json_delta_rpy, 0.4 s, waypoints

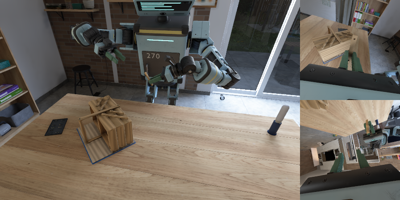R 479 -150 1202, 37 82 -43, -91 41 0, 40. L 431 3 1078, 6 -88 -47, -100 -7 0, 12. Base. Camera 1213 162 1468, -82 -18 -54, -21 98 0

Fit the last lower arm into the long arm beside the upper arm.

{"right": {"position": {"x": -8.7, "y": 52.1, "z": 22.1}, "rotation": {"roll": 14.4, "pitch": -6.7, "yaw": 14.1}}, "left": {"position": {"x": 20.5, "y": 13.9, "z": 80.3}, "rotation": {"roll": -17.2, "pitch": -0.8, "yaw": -2.7}, "grip": 0.08}}
